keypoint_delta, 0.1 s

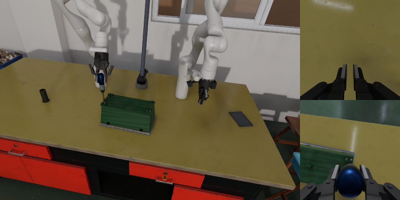R -248 513 915, -2 90 -43, -100 0 4, 35. L 310 577 836, 0 100 0, 0 0 100, 11. Camera 809, 3 58 82, 100 -5 0

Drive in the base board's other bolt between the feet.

R500503500490501502509501501 L500500500
